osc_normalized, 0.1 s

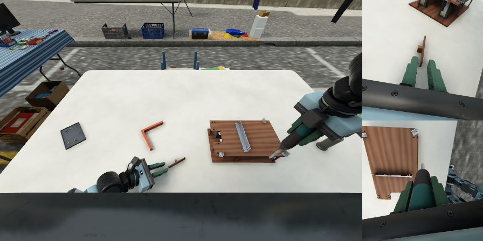R 357 -344 282, 1 -4 -100, -96 -26 0, 32. L 344 76 42, 44 -76 -47, -87 -50 0, 20. Base. Camera 157 0 609, 62 0 -78, 0 -100 0

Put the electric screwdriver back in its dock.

[0.000, 0.000, 0.000, 0.000, 0.000, 0.000, 0.99, 0.000, 0.000, 0.000, 0.000, 0.000, 0.000, 0.64, 0.000, 0.000, 0.000]
